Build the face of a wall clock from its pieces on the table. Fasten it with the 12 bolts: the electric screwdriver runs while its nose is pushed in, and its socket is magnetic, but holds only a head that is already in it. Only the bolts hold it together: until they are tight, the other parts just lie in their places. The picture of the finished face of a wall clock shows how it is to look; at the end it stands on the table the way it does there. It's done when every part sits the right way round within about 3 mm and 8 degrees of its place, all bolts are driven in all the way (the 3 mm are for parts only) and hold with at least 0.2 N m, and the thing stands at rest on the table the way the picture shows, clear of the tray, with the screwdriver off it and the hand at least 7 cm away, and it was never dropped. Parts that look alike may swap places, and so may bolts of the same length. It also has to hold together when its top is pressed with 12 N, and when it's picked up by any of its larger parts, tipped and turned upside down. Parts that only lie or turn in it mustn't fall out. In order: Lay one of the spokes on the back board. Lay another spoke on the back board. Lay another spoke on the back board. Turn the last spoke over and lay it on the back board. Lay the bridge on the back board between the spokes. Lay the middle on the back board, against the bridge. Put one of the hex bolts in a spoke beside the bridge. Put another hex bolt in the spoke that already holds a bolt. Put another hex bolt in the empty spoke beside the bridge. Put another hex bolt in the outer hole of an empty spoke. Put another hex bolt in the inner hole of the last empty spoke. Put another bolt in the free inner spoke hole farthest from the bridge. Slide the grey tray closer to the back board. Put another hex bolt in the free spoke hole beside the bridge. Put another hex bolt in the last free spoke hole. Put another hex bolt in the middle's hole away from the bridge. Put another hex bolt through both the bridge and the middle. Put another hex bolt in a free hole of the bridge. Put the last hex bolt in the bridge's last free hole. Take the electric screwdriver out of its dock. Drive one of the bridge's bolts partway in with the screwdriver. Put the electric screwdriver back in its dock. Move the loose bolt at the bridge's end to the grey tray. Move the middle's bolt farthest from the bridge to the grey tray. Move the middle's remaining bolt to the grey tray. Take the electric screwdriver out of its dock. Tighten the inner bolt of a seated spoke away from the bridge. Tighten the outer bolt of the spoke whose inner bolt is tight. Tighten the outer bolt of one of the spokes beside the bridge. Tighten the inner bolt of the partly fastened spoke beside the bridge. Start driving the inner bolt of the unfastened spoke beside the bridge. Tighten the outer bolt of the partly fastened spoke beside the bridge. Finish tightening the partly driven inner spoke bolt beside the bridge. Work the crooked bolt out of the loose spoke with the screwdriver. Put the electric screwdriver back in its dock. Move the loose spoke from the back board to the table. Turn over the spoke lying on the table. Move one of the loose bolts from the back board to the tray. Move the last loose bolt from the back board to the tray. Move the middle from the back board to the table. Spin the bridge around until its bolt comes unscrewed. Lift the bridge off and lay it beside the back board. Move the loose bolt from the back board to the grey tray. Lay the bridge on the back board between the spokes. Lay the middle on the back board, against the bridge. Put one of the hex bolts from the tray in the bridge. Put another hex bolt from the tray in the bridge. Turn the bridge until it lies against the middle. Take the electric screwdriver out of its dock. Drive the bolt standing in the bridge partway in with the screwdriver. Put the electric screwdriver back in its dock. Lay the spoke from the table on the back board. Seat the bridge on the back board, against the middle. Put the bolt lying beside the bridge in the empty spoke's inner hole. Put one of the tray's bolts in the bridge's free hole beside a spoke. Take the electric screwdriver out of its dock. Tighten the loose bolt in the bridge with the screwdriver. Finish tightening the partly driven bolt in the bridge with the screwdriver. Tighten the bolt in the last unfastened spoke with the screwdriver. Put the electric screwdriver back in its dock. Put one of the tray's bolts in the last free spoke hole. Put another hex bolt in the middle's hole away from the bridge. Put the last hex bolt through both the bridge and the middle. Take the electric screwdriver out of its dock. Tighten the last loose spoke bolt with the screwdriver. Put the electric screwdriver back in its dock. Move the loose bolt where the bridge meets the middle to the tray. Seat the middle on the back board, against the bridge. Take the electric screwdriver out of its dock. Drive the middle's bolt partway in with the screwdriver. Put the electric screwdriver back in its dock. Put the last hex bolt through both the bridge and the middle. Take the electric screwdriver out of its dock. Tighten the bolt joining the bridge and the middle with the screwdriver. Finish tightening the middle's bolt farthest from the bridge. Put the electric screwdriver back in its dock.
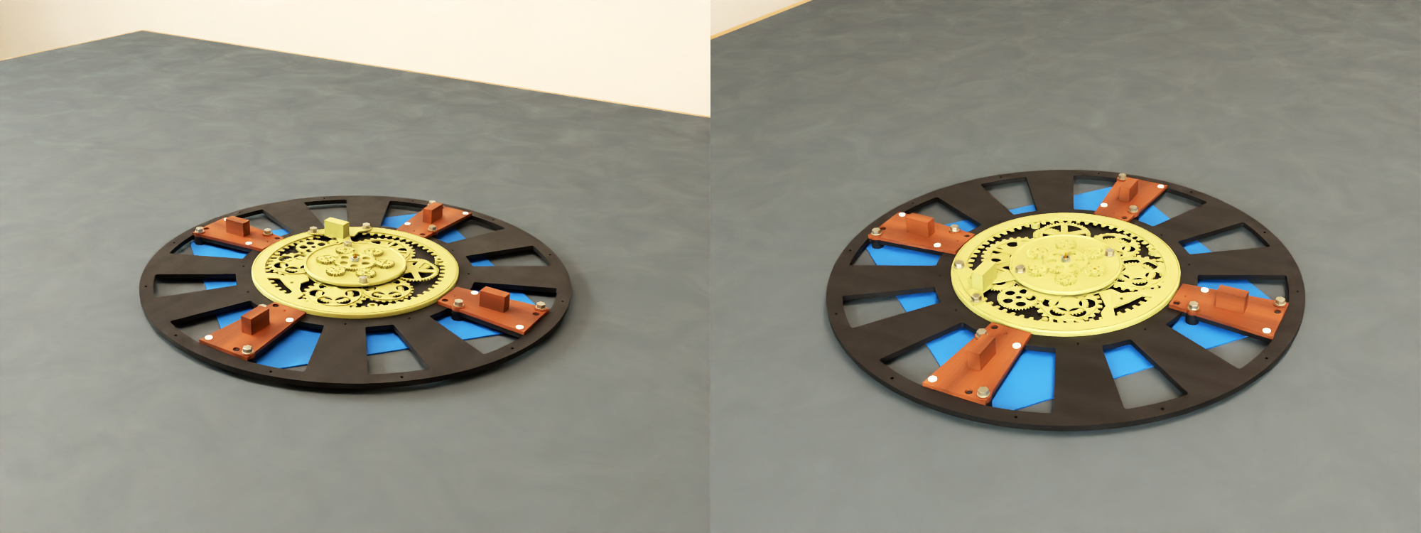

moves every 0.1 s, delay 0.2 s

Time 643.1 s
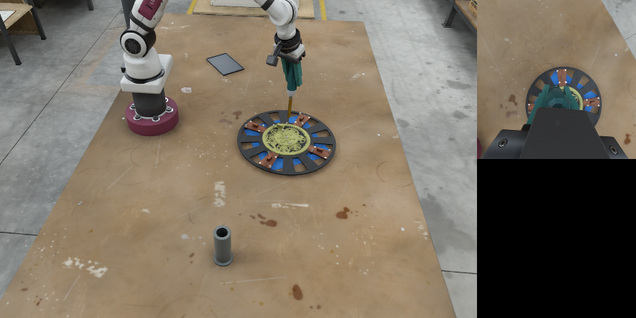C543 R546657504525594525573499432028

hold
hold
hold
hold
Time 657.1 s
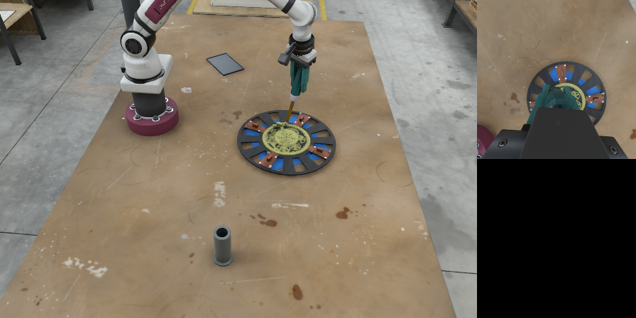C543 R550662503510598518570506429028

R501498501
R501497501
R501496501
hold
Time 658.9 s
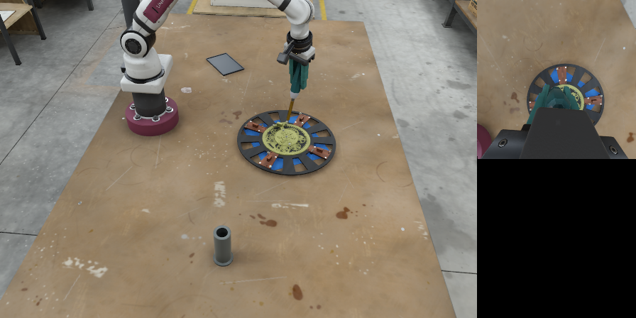C543 R549659504514597522574504433028

R495500500501496497500
hold
hold
hold
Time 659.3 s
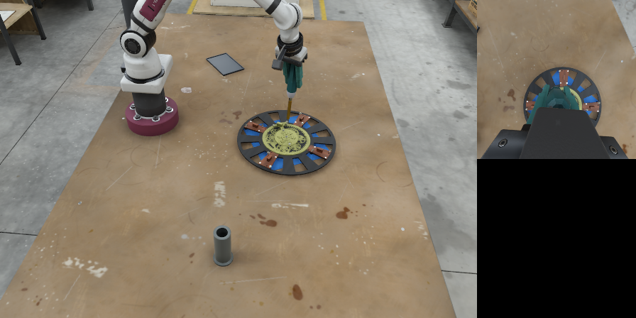C543 R546659504519594528582500443028

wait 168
R500495500
R500490498
R498484489500505500500
R496480478500511500500
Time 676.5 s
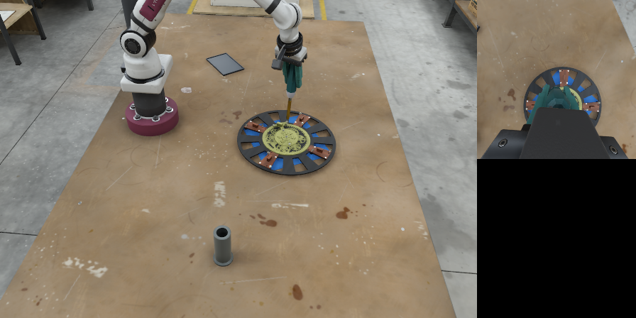C543 R545658504519594528582500443028

R493480466500518500500
R490482455500523500500
R488485449500527500500
R486487447500528500500
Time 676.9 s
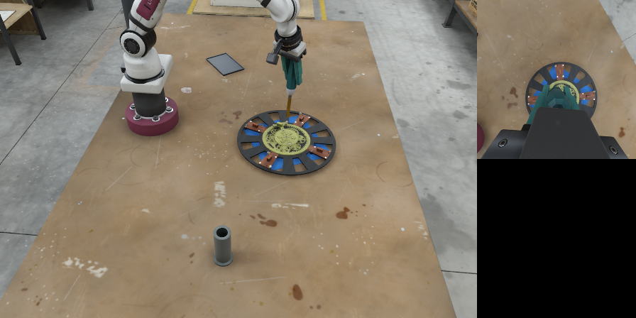C543 R544651495523594525573500432028

R485487446499528500500
R484486446499528501500
R484487446499528501500
R483487445499528500500
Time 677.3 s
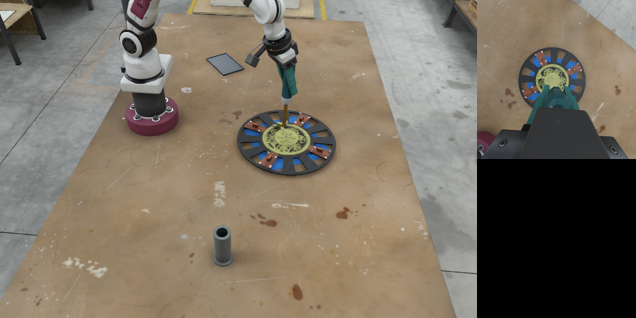C543 R538645473532594514541500409028

R482489444499528500500
R481490444500528500500
R480492445500528501500
R480493446499527501500
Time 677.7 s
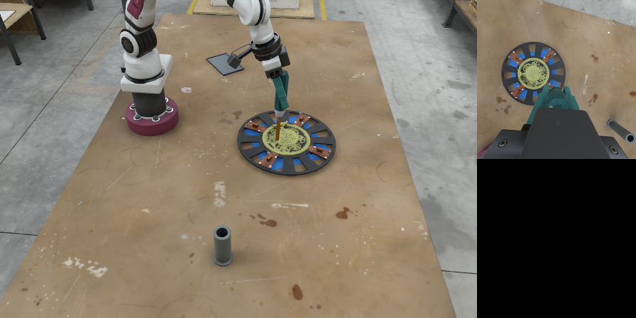C543 R531640451535594501502500400028

R479495446499527500500
R478496446499527500500
R477497447499527500500
R476498448499526501500
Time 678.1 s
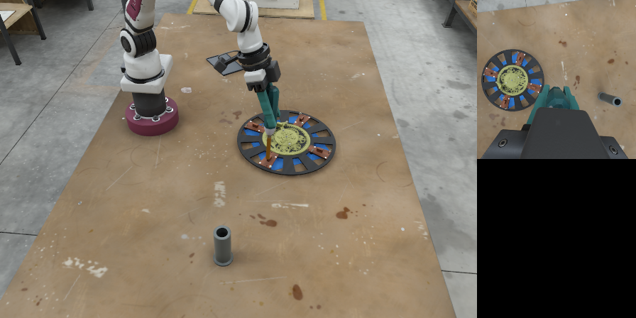C543 R523637428532594488464501407028

R474499449499526500500
R472499450499526500500
R471500450499525500500
R470501450499525501500
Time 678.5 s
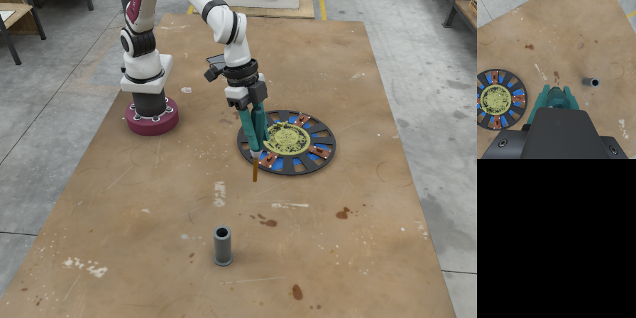C543 R513636406525594478432501427028

R471502451499524501500
R473502454498523500500
R479501463498518500500
R485500474499512500500
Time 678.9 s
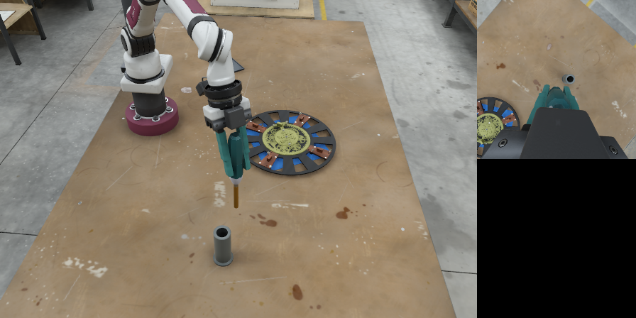C543 R502637389516594471413500451028

R492500486499507500500
R497500495
hold
hold
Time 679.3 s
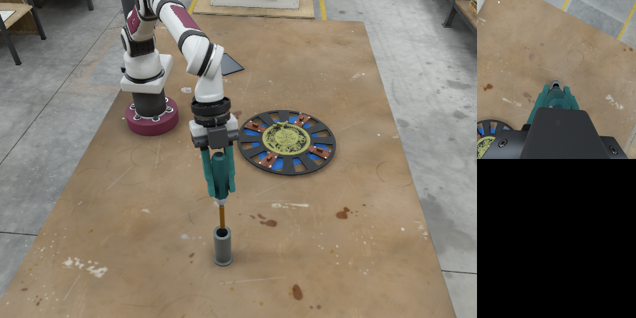C543 R494637375509594467404500473028

hold
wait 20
R500501500
R500508500
R500518500
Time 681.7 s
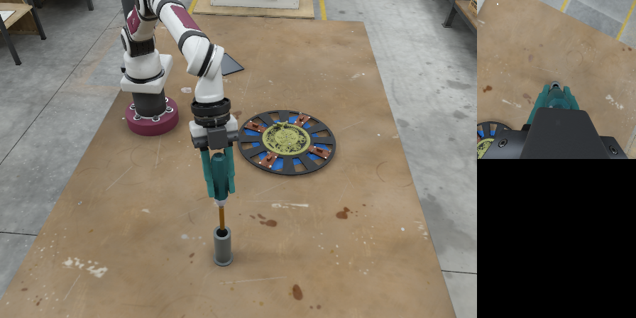C543 R494638375509594466404500474028

R499531500
R499540500
R499541500
R500537500501500500500
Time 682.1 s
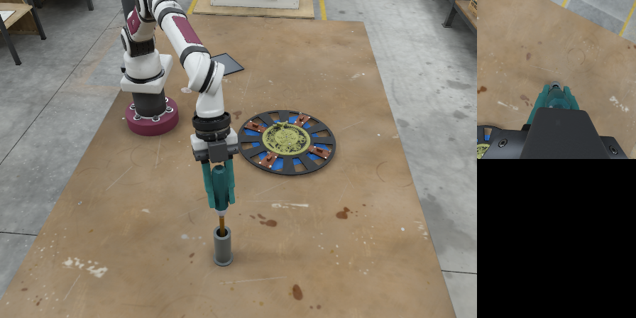C543 R494647374509594466404500474028

R500528500
R500518500
R500511500
R500507500
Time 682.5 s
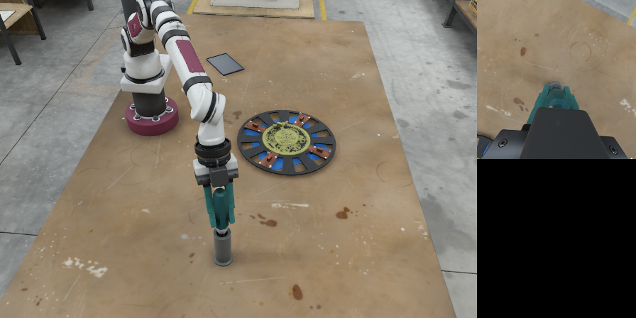C543 R494662374509594467404500474028

R500503500
hold
hold
hold
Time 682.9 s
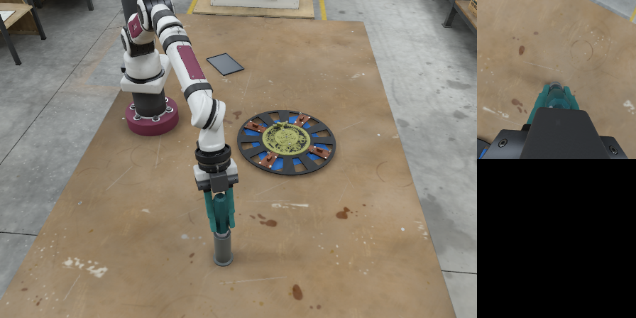C543 R494664374509594467404500473028

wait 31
R500500501500500501524
hold
hold
hold
hold
hold
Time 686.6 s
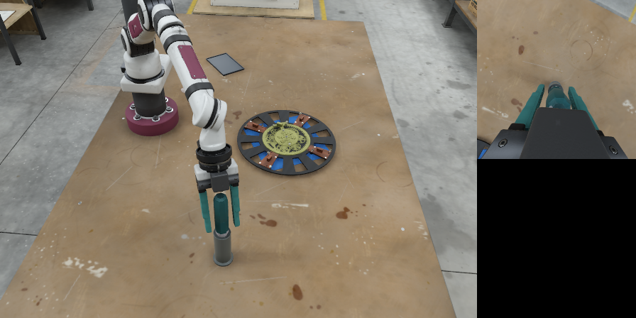C543 R494664374508594467404499473049

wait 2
R499498500
R499493503
R499484506
R498472508
R496463511
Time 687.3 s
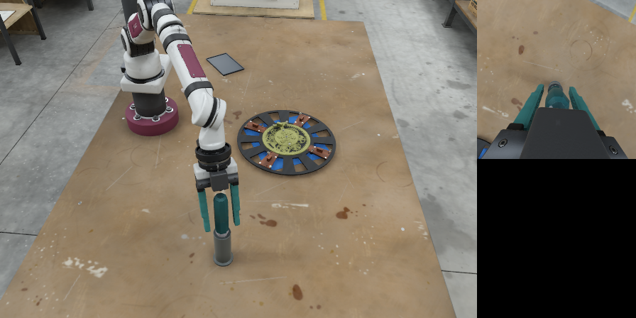C543 R494663375508594467404499473052

R496459514
R498462517
R504472522500502500500
R512485527500505501500
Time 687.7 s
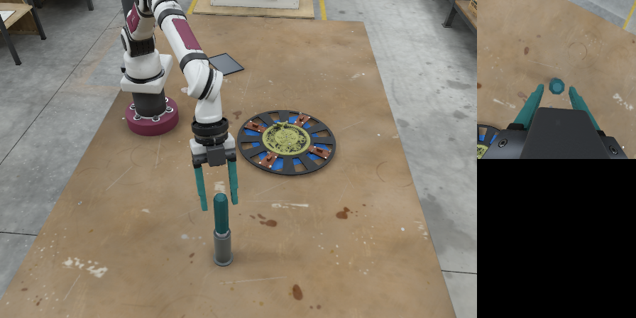C543 R493649379508594467404499473052

R521500532500508502500
R527511537499509502500
R530517540498509502500
R530517541499509502500
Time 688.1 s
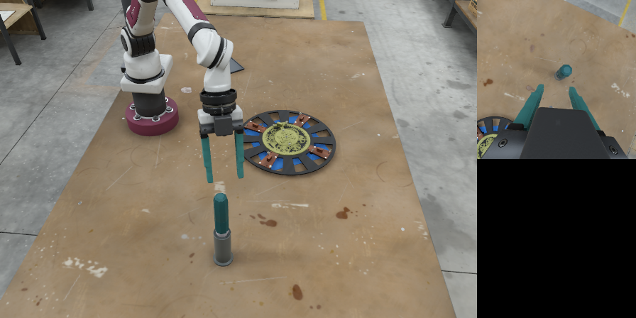C543 R497642390505594465402498480052

R530518542499510501500
R529519543499510501496
R527520542498509501500
R526521542498509501500
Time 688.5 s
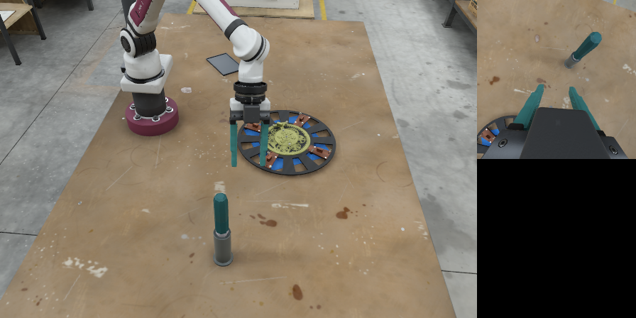C543 R509649407498592462400495494052

R525520543498510501500
R525519545498510501500
R524518547498509501500
R523517547497509501500
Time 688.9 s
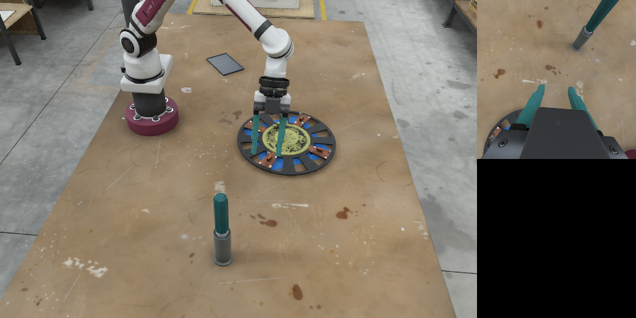C543 R520657425490591459401493508048

R521517547497509500500
R520518548497509500500
R519519547497509500500
R519519547497510500492
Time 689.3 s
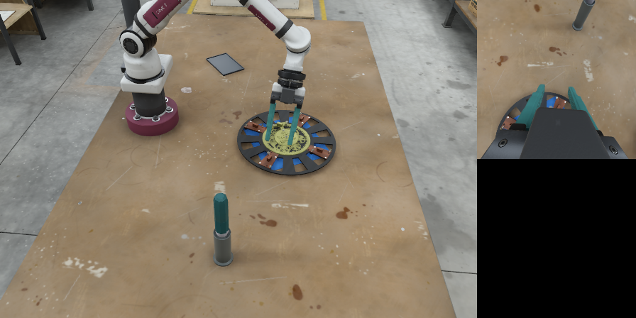C543 R529664445483588456403492522048

R517518548497510500500
R515518550497509500500
R514519550496509501500
R514519549496509501500
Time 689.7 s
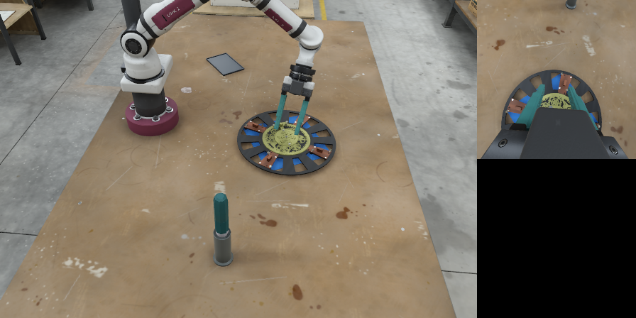C543 R536671463477585453406493534048

R513519548496509500500
R511519548496509500500
R508518546496508500500
R507516542496507500500
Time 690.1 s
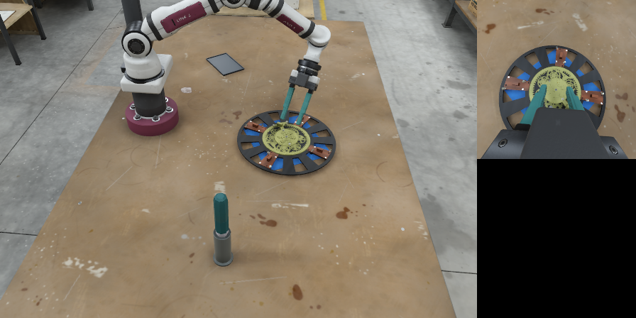C543 R542680486469581451412496548040

R505512530497506500500
R503508518
R501504508500501499500
R501502502
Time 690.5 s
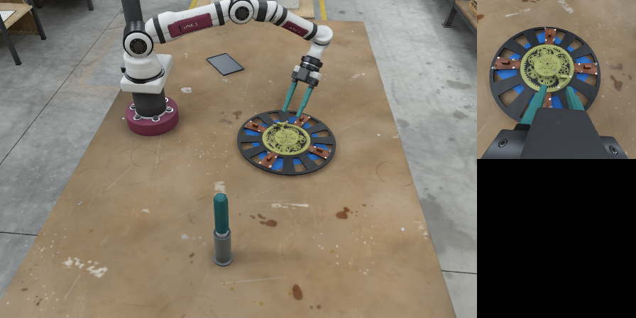C543 R545686503463577449418499557040

hold
hold
hold
hold
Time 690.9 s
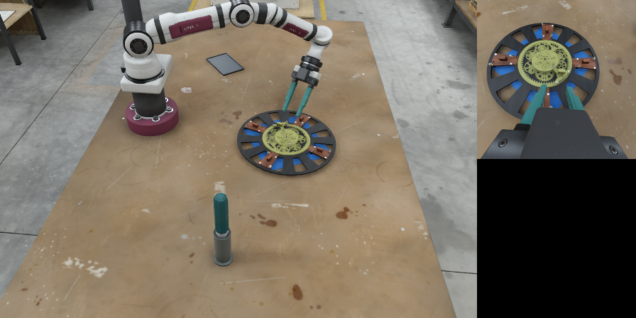C543 R545687505463578449418500558040

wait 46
R500499500501500500500
R500499500503500499500
R499499498505500496494
R498500496509500493500
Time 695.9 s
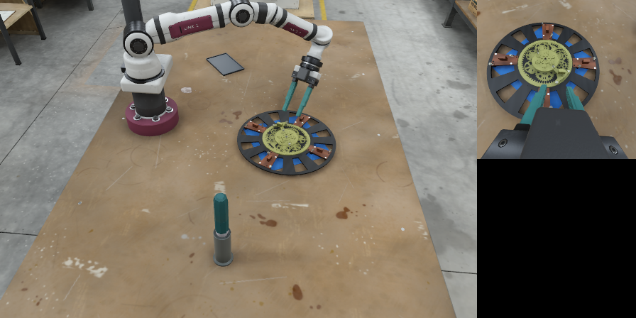C543 R545687505464578449418499558040

R497499496513500491490
R496498496516501489500
R496496496518501487492
R496495495520500485500
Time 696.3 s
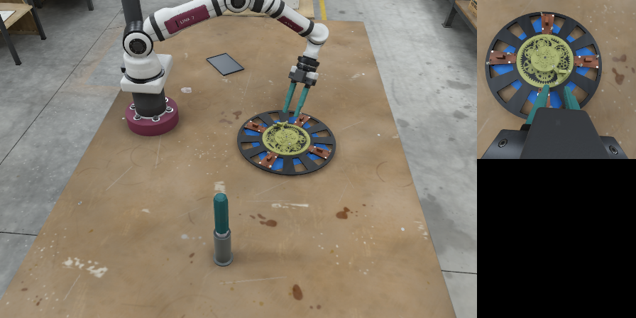C543 R544687504472588462418499558030

R497496495521500485500
R497500495519500487500
R498504496513500490500
R499506498507500494500
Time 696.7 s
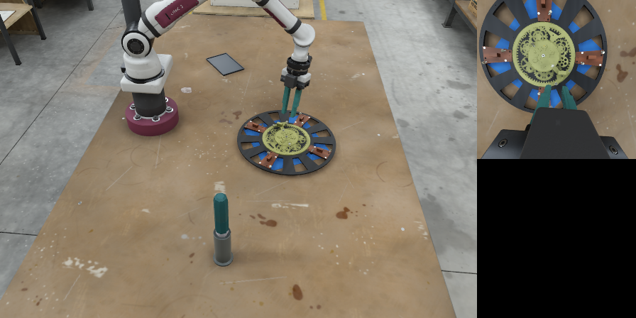C543 R542685501491599490418499558022

R499506499
hold
hold
hold
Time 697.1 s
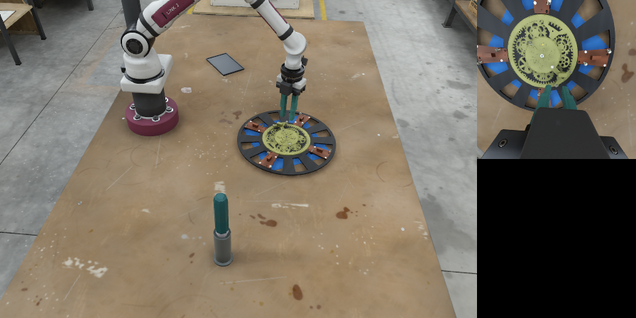C543 R541688500499600499418500558022

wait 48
R500501500500500500494
R501503500
R501505499501500500490
R501505499
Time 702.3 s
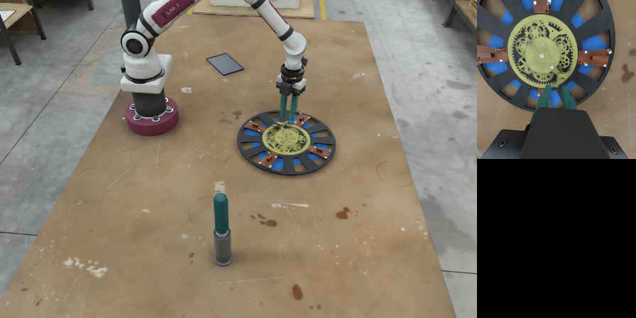C543 R541688500498600499418499558018

R500505500
R500504500
R500503500
hold
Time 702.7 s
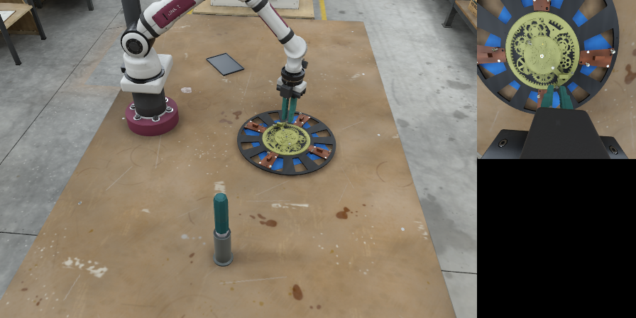C543 R542690500498600500418499558012

hold
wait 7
R499499500499500500500
hold
hold
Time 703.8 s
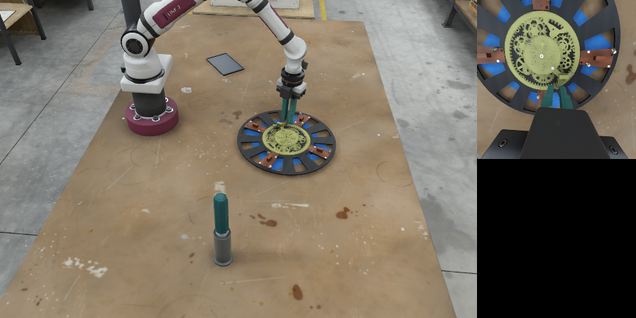C543 R542691500498600500418499558012

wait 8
R500501500
R500502500
R500503500
R500503500
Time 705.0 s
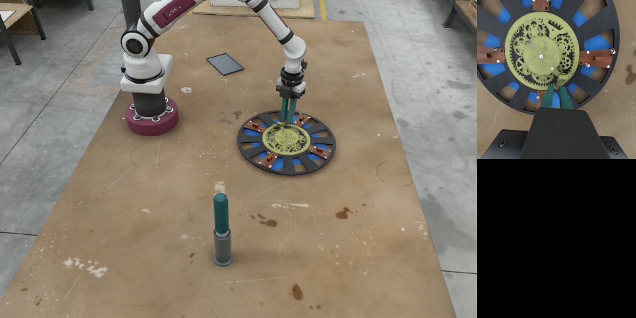C543 R541691500498600499418499558012

R500502500
R500502500
hold
R500501500
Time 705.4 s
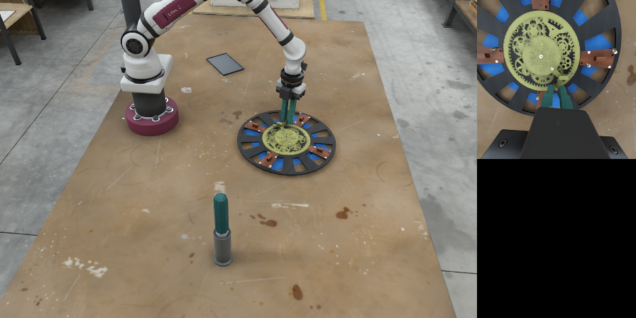C543 R541692500498600499418499558012

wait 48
R500501500
hold
hold
hold
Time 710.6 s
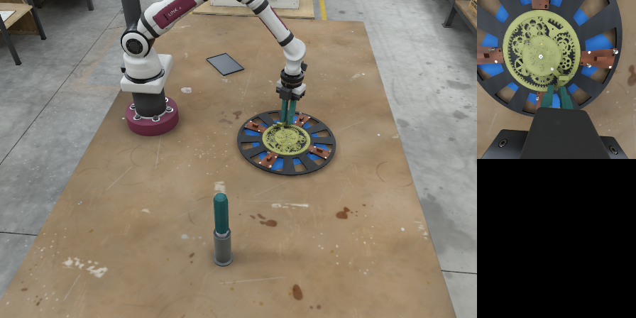C543 R541692500498600499418499558012

R500500500500500500497
hold
hold
R500500500500500500497
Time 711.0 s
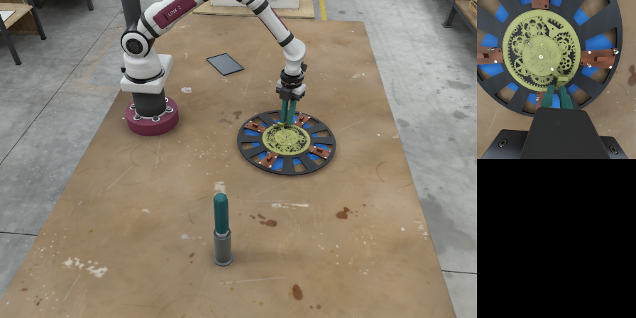C543 R541692500498600499418499558012

hold
hold
hold
hold
